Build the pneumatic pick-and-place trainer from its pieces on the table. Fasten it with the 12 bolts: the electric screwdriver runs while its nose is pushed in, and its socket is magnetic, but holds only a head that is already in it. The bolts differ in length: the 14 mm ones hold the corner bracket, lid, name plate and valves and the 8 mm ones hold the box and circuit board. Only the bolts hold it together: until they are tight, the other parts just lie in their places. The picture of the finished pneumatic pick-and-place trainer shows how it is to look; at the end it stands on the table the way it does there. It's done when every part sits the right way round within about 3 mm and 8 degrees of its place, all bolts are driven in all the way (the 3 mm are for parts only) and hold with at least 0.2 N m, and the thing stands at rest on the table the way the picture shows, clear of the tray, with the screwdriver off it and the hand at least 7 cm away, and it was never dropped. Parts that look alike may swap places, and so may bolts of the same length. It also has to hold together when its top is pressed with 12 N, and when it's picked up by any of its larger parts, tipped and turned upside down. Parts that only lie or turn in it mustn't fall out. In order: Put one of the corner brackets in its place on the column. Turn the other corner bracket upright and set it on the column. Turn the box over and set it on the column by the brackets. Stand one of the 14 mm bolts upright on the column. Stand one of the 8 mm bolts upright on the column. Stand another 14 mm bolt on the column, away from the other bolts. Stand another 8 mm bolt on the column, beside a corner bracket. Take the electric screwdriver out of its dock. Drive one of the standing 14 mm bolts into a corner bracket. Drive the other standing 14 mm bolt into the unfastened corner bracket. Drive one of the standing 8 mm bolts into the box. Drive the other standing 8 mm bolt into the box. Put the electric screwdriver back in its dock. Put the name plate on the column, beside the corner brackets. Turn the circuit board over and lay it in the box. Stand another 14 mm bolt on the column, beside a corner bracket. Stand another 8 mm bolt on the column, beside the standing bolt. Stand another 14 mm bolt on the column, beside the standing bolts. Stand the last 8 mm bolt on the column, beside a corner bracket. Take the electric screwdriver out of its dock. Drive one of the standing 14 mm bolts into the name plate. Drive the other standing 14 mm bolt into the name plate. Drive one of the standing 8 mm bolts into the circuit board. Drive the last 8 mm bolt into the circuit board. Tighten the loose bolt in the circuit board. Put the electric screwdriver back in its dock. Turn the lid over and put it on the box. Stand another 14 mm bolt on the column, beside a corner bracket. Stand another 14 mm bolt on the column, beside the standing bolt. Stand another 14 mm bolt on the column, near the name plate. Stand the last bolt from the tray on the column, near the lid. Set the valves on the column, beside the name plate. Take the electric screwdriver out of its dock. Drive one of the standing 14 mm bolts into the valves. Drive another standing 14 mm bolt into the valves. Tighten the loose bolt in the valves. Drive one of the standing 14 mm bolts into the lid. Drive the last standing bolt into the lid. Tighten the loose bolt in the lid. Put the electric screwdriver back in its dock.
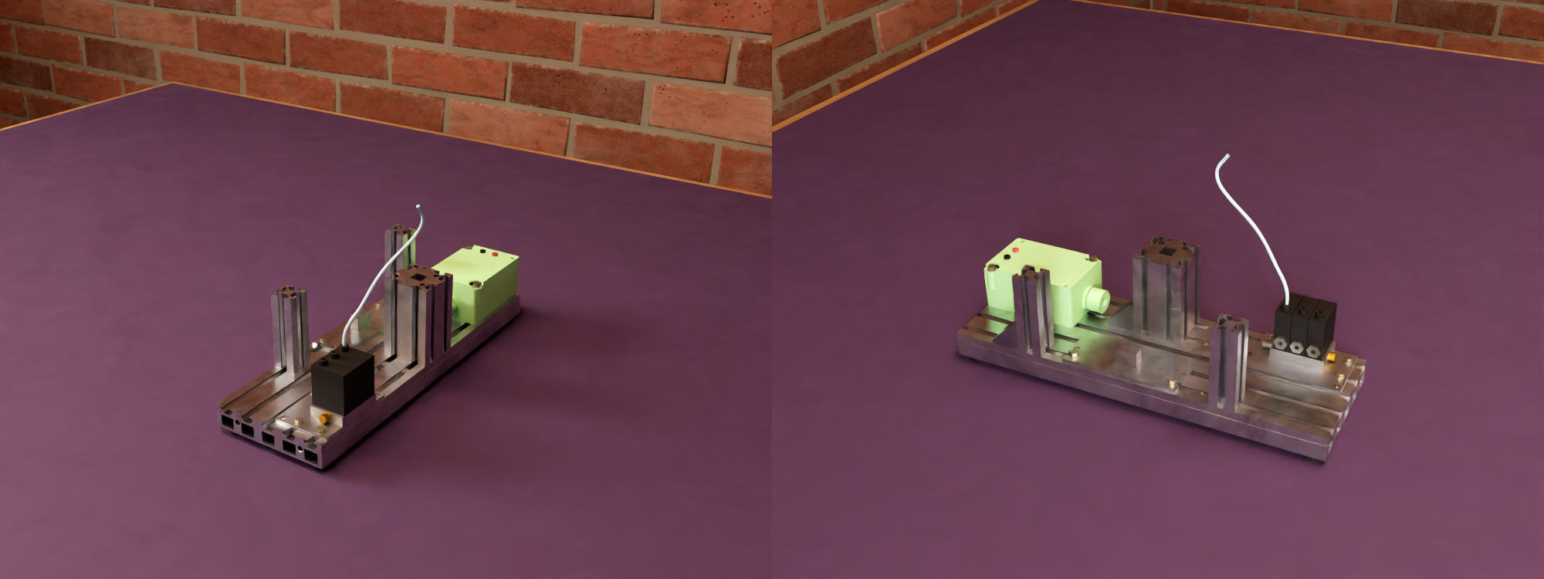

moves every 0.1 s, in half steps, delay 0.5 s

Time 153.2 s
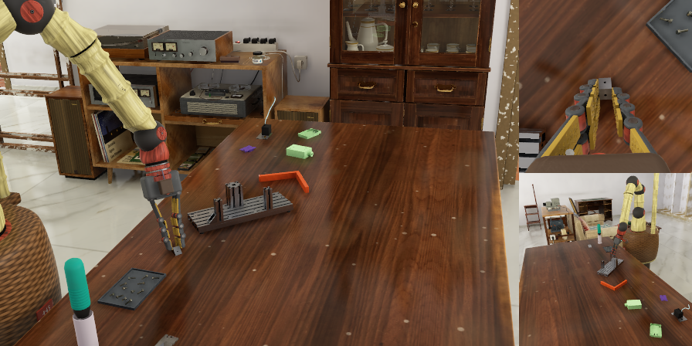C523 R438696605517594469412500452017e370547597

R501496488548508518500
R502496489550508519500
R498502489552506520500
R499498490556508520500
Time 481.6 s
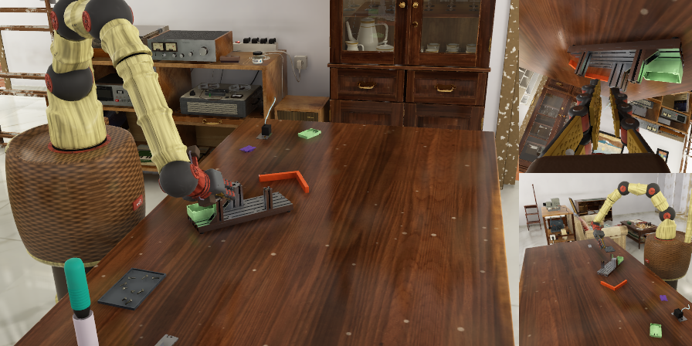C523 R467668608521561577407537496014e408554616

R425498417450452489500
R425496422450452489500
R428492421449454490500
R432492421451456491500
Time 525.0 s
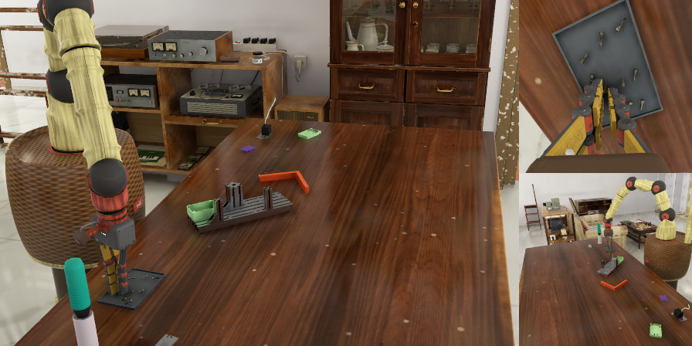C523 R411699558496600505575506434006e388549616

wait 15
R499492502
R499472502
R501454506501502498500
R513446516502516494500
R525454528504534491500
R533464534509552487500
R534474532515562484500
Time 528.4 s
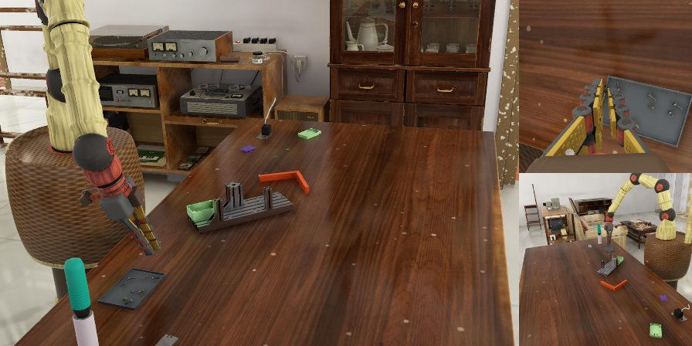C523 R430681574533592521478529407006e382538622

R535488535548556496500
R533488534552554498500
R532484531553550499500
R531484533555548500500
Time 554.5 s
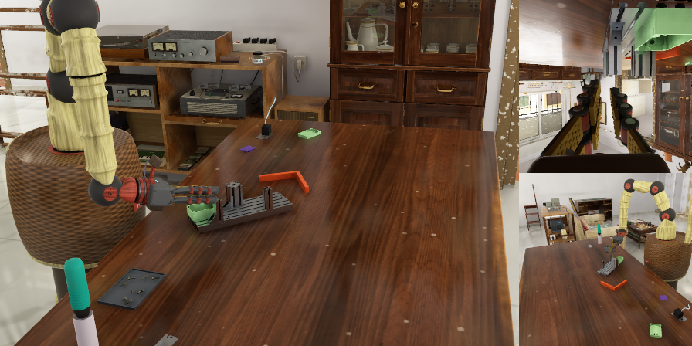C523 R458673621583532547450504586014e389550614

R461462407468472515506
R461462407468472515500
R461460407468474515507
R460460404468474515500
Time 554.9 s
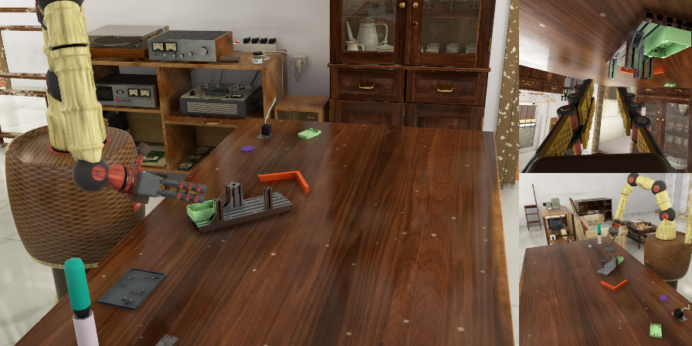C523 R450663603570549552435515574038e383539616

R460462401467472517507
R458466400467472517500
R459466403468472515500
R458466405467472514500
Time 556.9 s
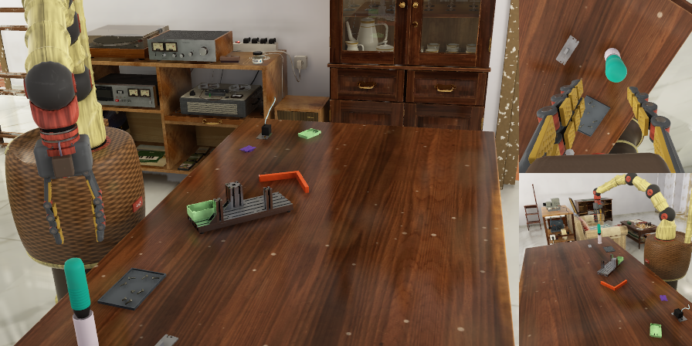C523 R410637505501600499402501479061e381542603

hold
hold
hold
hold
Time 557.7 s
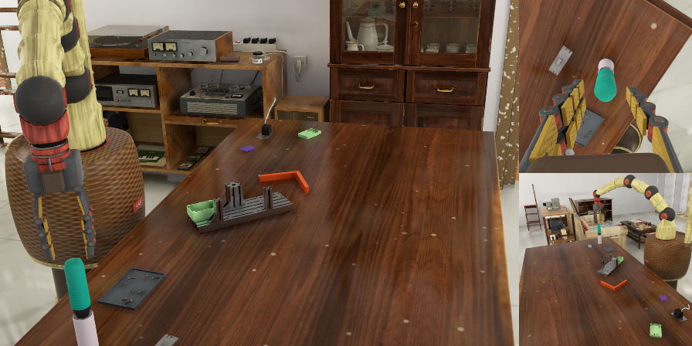C523 R408641502501600498402501479058e380545601

hold
hold
hold
hold
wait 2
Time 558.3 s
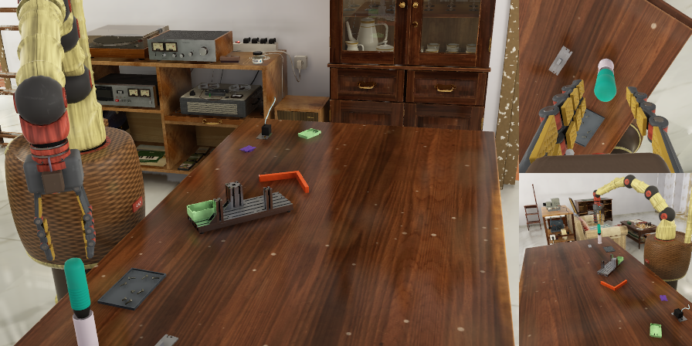C523 R408641502501600498402501479058e380545601

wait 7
R498500503
R497520508502500501500
R497546512
R497574512
R497586508
R498582506
R498570503
R498544503
R498526503
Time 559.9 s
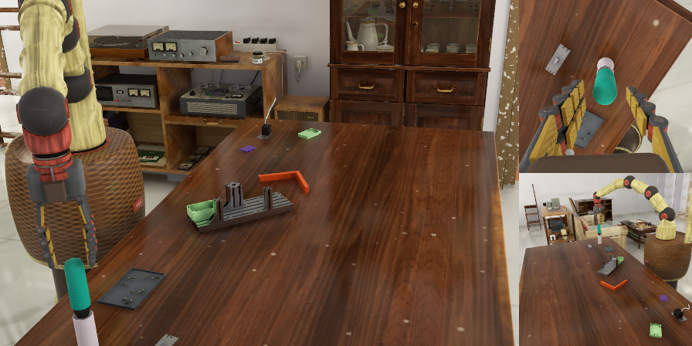C523 R408653503500600499402500479058e381548600

hold
R499500504
hold
R498496503500500500460
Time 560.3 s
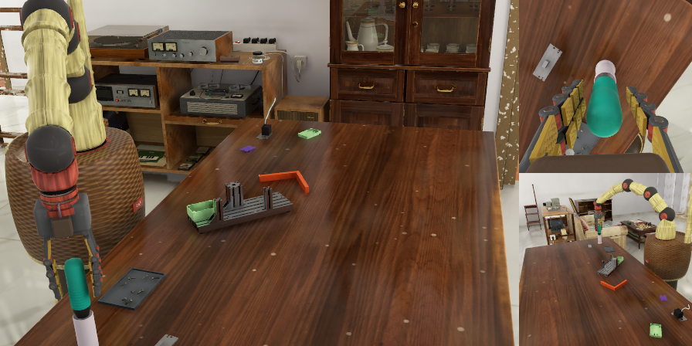C523 R408666503500600499402500479058e382554597

R499498502500500500460
R499496502500500500460
hold
R498494503498500499460
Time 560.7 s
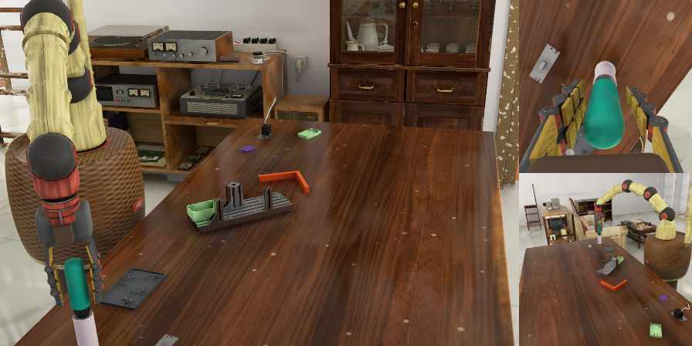C523 R408667504500600499402500479058e382554597

R498496503498500499460
R498496503500500500461
hold
hold
hold
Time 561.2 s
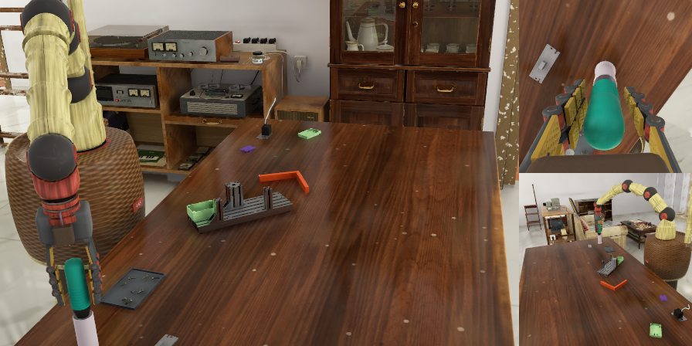C523 R408667504500600499402500479044e382554597

hold
hold
hold
hold
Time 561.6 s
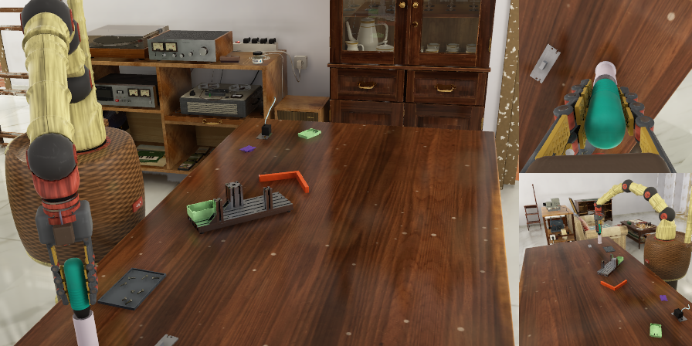C523 R408667504501600499402501479036e382554597

hold
hold
hold
hold
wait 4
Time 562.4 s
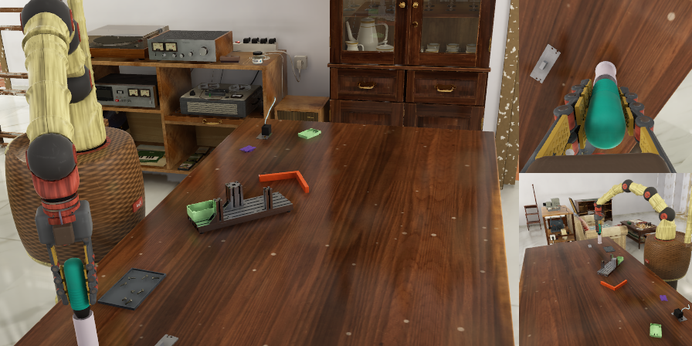C523 R408667504501600499402501479036e381554597

R498484503
R499468502
R501442503
R502422501
R502414501
R503414502
R506416502
R508414506
R517426535500498500500
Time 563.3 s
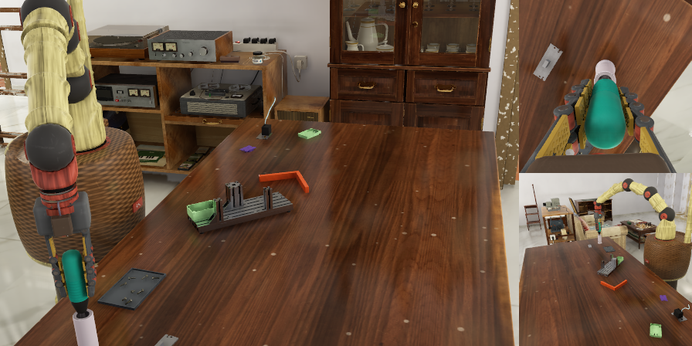C523 R408659504500600499402500479036e381550599

R526444573
R535462600500496500500
R538468602
R538478602503496499500
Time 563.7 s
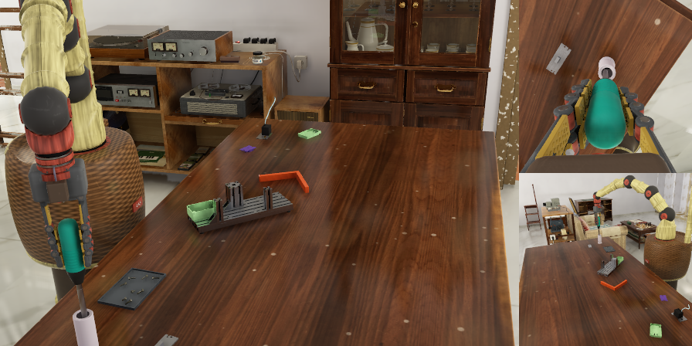C523 R410640504501600499402500479036e381544602

R538480599503496499500
R536482601503496499500
R538480602501496498500
R541480604501494498500
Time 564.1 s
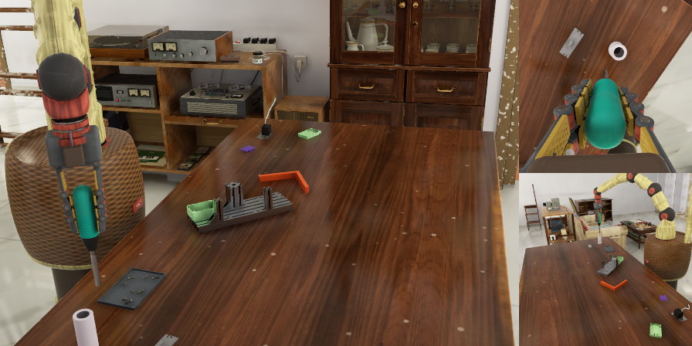C523 R417633523501600498403500476036e382531616

R544478604
R541482601502496501500
R538486599502496501500
R534488601503496499500
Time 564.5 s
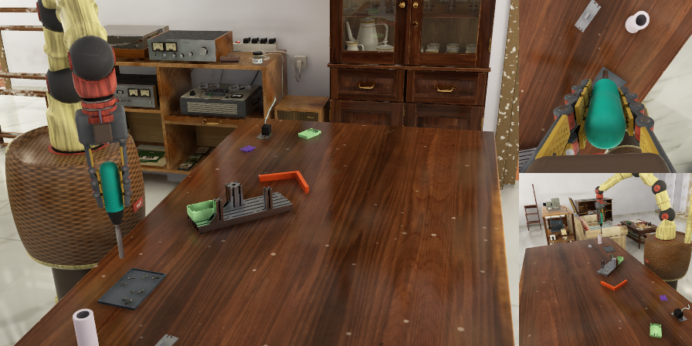C523 R424631541501600499403500474036e383521630

R534484601503496499500
R537484604501496498500
R540488606501494498500
R540492606
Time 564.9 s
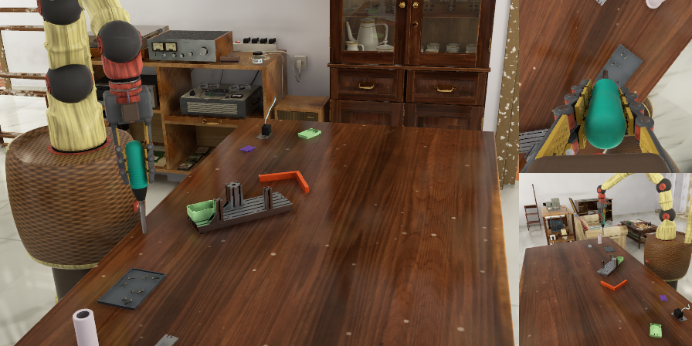C523 R433629562500600498404500471036e383515644

R541492601502496501500
R542494600502496501500
R544494601503494499500
R543494602
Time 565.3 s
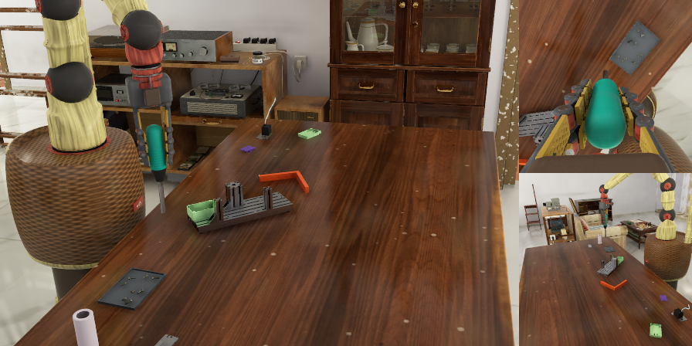C523 R442627586501600498406500467036e381510657

R543494602501496498500
R541496601501496498500
R538496599501496498500
R538498599503496499500
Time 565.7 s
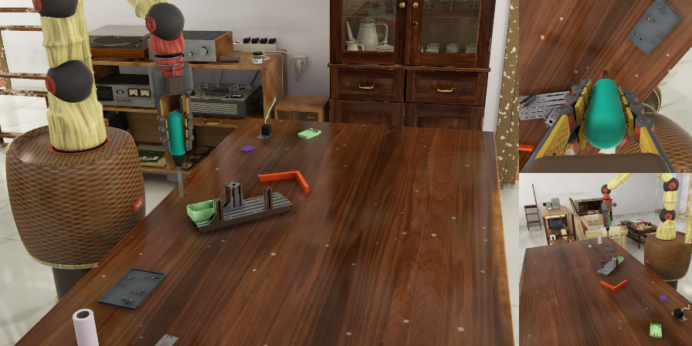C523 R449627604500600499407499464036e380508667

R536500601503494499500
R539506600
R542508600501496498500
R539514593
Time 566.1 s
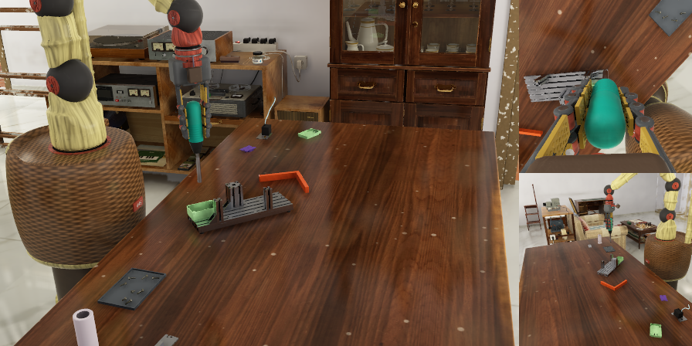C523 R459627627500600498408500462036e379506674

R533518584
R520520554
R507520522
R498512499
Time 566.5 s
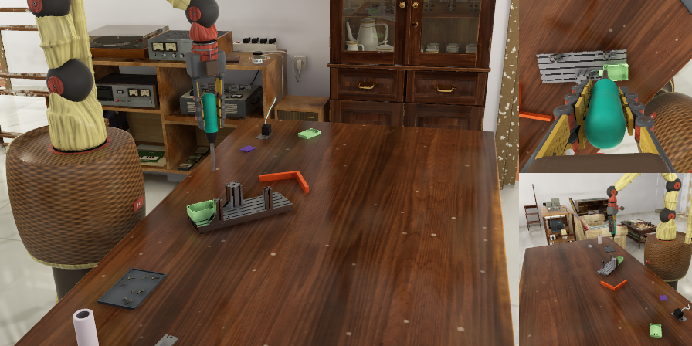C523 R467629648500600498409499459036e380506678

hold
hold
hold
hold
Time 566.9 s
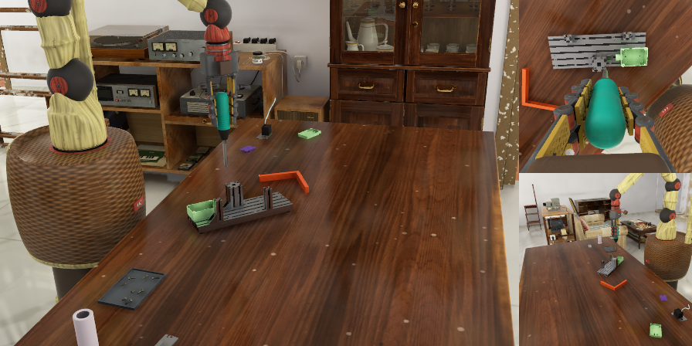C523 R471634658500600498409500458036e384507680

hold
R498496499
hold
hold
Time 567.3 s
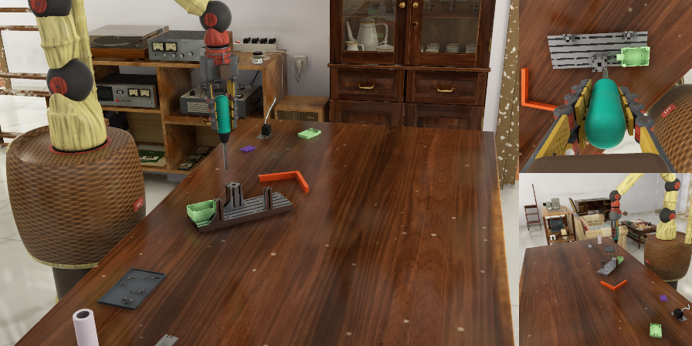C523 R470634657500600499409500459036e384508680

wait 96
R500500493504500501500
R504510483514500504500
R508522474521500509500
R511532469522500510500
R508536474516500508500
R500532486509500504500
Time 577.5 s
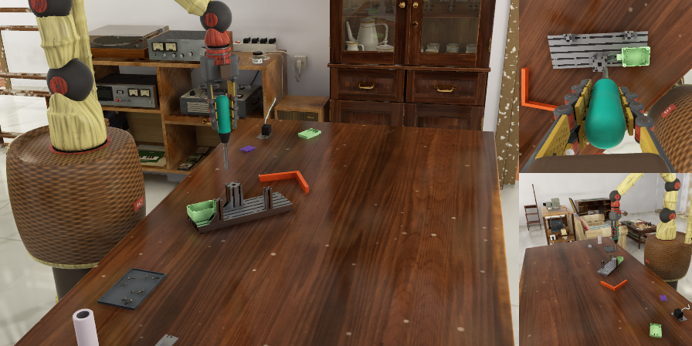C523 R471635657500600500409500459036e385508680

R495520497
R494506501
hold
hold
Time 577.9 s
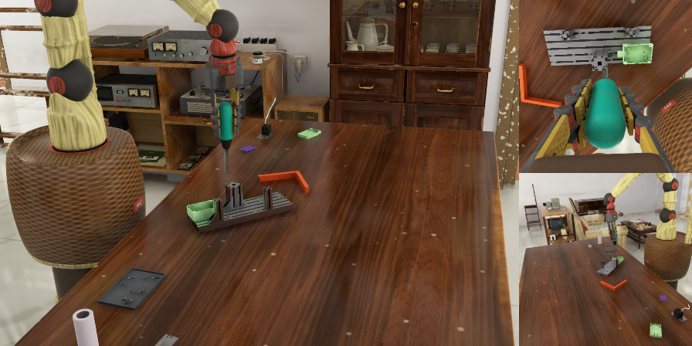C523 R473641652494599513409500459036e396512672

hold
hold
hold
hold
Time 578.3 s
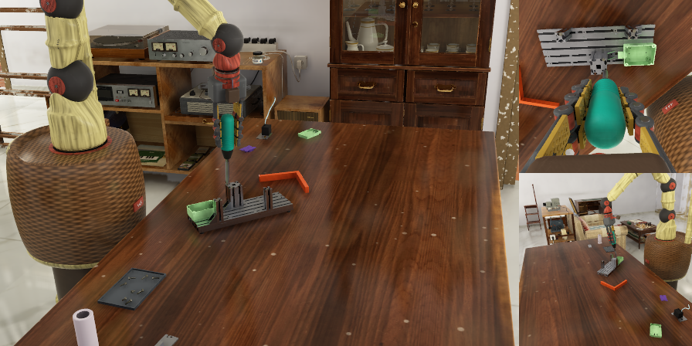C523 R473645651494599515409500459036e398514671

hold
hold
hold
hold
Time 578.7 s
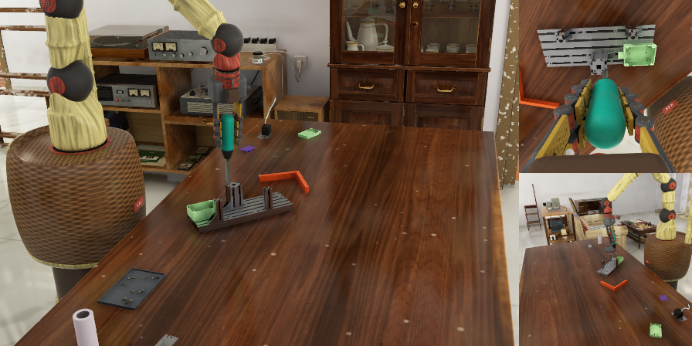C523 R473645651493599515409500459036e398514671

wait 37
R497496498
hold
R496498499
R497498501
R498500499
R498498499
R497498501
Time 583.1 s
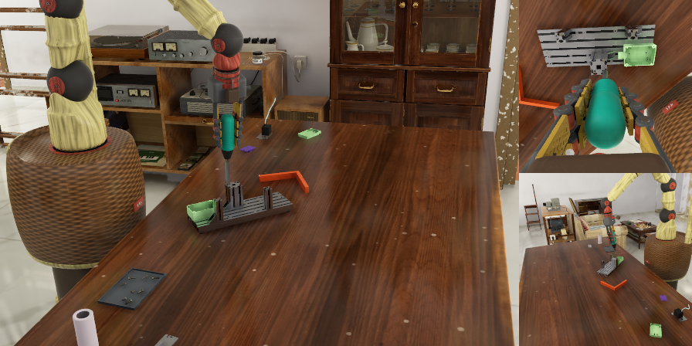C523 R473645651493599515409500459036e398514671

R497498501
hold
R498494499
hold
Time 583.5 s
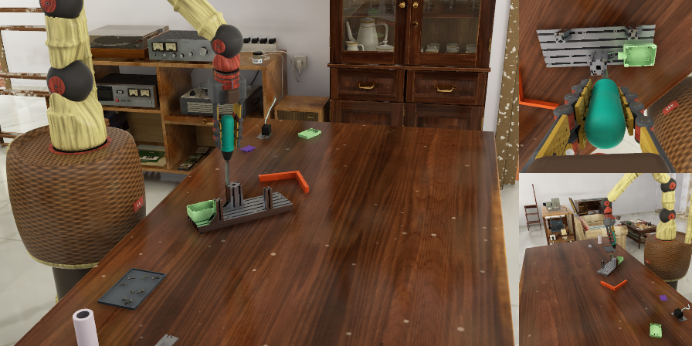C523 R473646651493599515409500459036e399514671

hold
R497496501
hold
hold
hold
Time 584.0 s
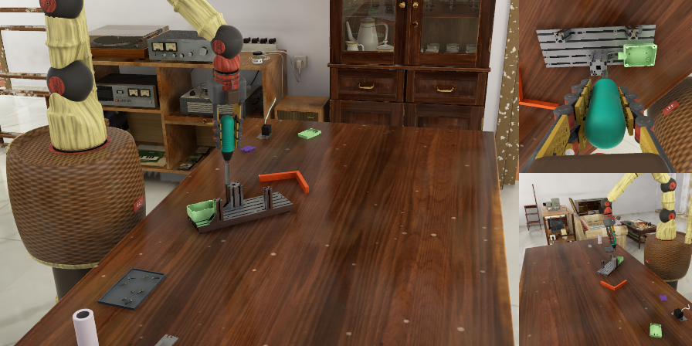C523 R473646651493599515409500459036e399514671

hold
hold
hold
hold
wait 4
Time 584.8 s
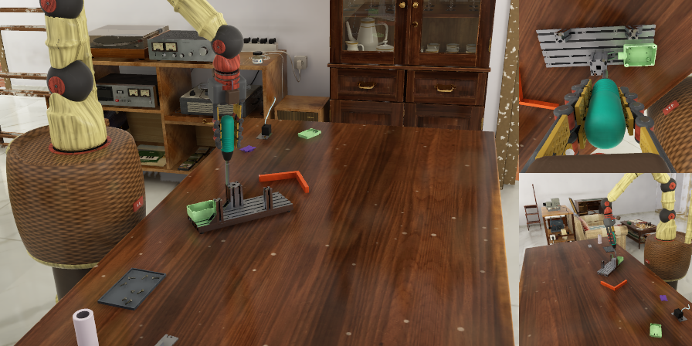C523 R473646651493599515409500459036e399514671

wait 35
R496496499
R496496499499500502500
R494498501
hold
hold
R496496502
R496498502500500500500
R494498506497500498500
R490498515491500496500
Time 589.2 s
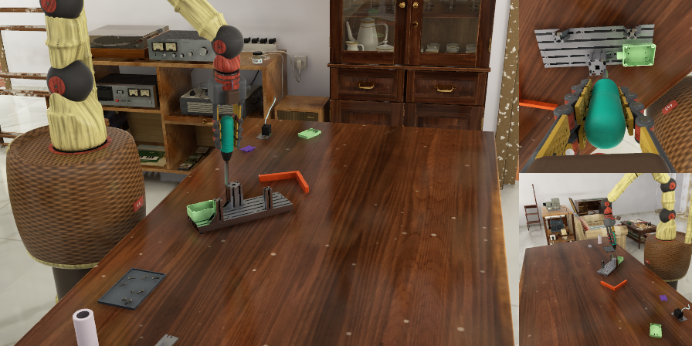C523 R473647651493599515409499459036e399514671

R487496523484500492500
R485496526479500491500
R487496523484494492500
R491498513492480497500
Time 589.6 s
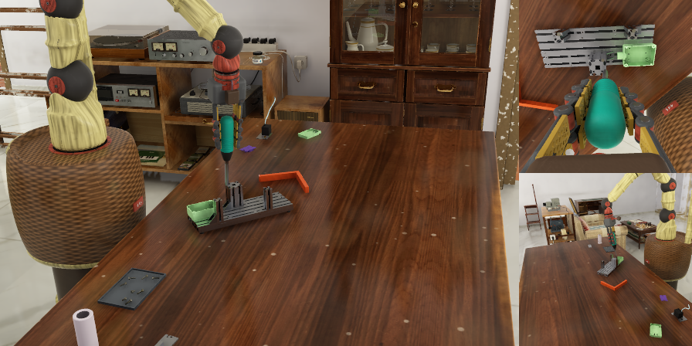C523 R472647652494599513409500459036e398514672

R496498502500466500500
R498498499503460502500
R497498498502458501500
R496496499500458500500
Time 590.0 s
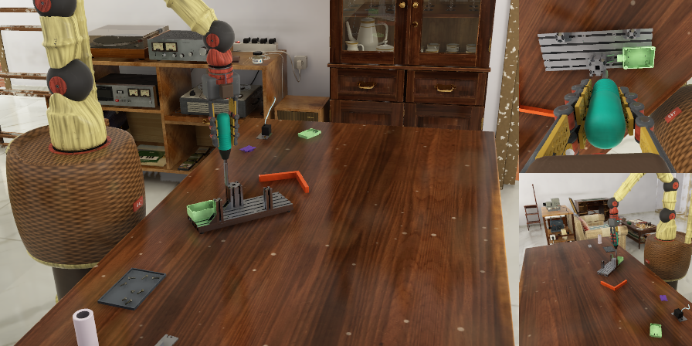C523 R470646657501600499410500456036e391511678

R496496499500460500500
R498496499500460500500
R498496499500460500500
R498496499500458500500
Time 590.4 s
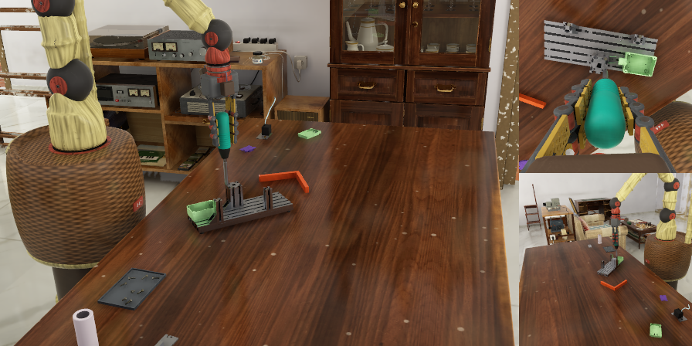C523 R470646658500600500426500433036e390511678

R498496499500458500500
R498496499500460500500
R497496498500460500500
R497498498500460500500
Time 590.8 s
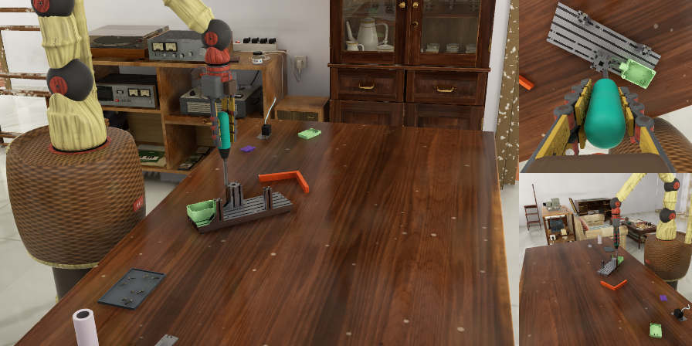C523 R470646658501600500445500416036e390511678

R497498498500460500500
R498496499500460500500
R498496499500460500500
R498498499500460500500
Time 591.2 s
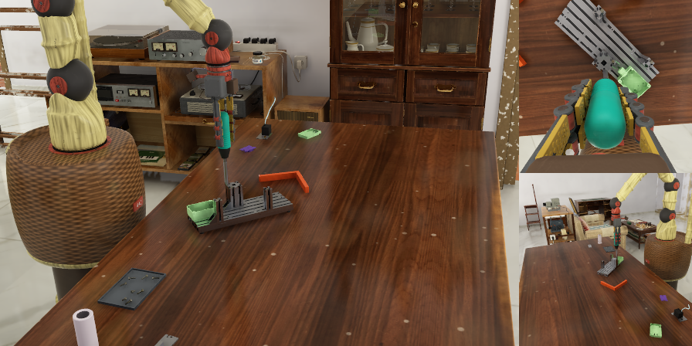C523 R469646658501600500472500404036e390511678

R498498499500458500500
R497496498500458500500
R497496498500466500500
R497498498500482500500
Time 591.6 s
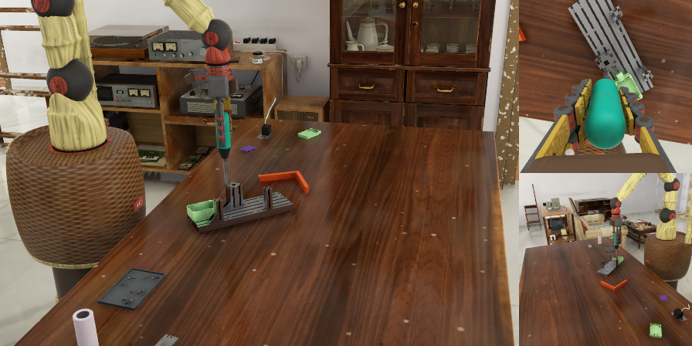C523 R469646658501600500501500400036e390511678

R498498499500494500500
hold
hold
hold
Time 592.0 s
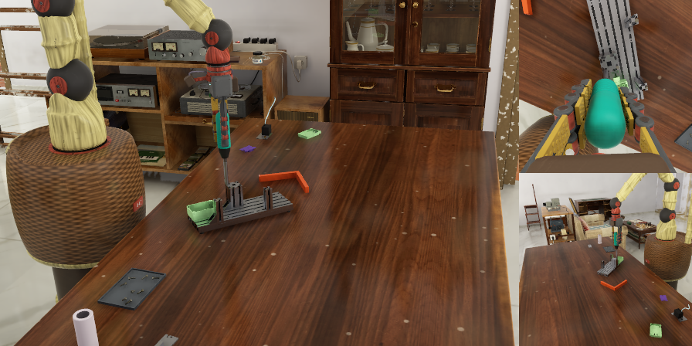C523 R469646658501600500530500405036e390511678

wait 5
R498490499
R498478499
R498464499
R498458499
R498464496500506500500
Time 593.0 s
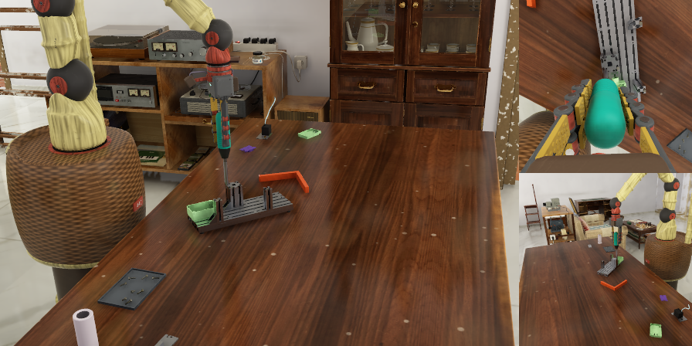C523 R469646658501600500531500405036e390511678

R497478493500518500500
R495490489500534500500
R496494488500552500500
R495494489500566500500
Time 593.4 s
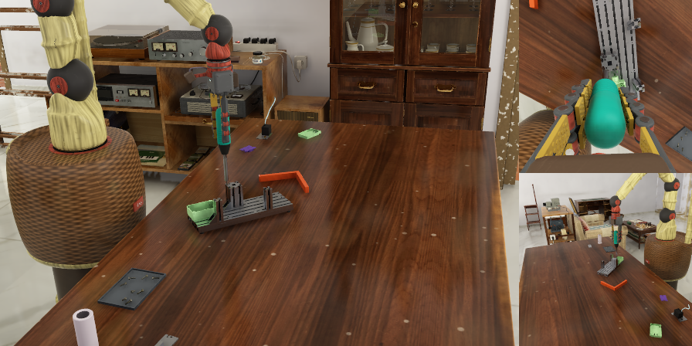C523 R469641659501600500531500405036e387509679

R495496489500570500500
R495498489500570500500
R495498489500572500500
R495496489500572500500
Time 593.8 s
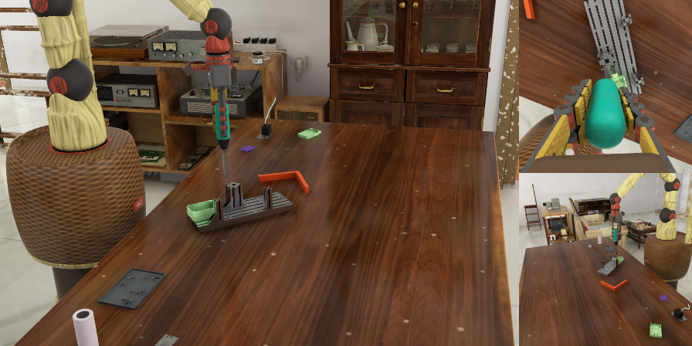C523 R469639657500600500503500400036e387509679

R495496489501570498500
R497496491499570497500
R496498492498570499500
R494500491500562500500
